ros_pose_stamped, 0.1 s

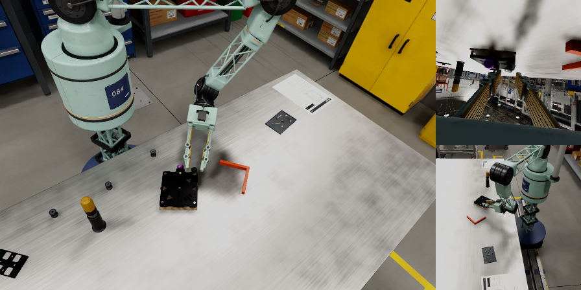R 537 -45 80, 39 -84 -37, 91 41 0, 44. Base. Camera 876 -629 1011, -26 59 -76, 86 50 9
pose: {position: {x: 0.5367, y: -0.0445, z: 0.0800}, orientation: {x: 0.449, y: 0.697, z: -0.302, w: 0.471}}
gripper: {position: 0.0443}
base: {forward: 0.0000, left: 0.0000, turn_left: 0.000}

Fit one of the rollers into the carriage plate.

pose: {position: {x: 0.5370, y: -0.0444, z: 0.0739}, orientation: {x: 0.449, y: 0.697, z: -0.301, w: 0.471}}
base: {forward: 0.0001, left: 0.0000, turn_left: 0.000}
